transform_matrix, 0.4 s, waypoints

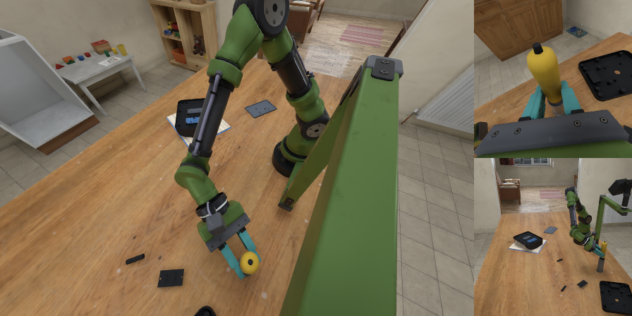R 7 411 138, -77 34 -54, 41 91 0, 33. Camera 16 436 537, 29 -51 -81, -87 -49 0
matrix: -0.489 0.405 -0.772 0.007 0.218 0.914 0.341 0.411 0.844 -0.001 -0.536 0.138; gripper: 0.033

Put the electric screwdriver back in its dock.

matrix: -0.489 0.404 -0.773 0.008 0.216 0.915 0.341 0.411 0.845 0.000 -0.535 0.139; gripper: 0.062
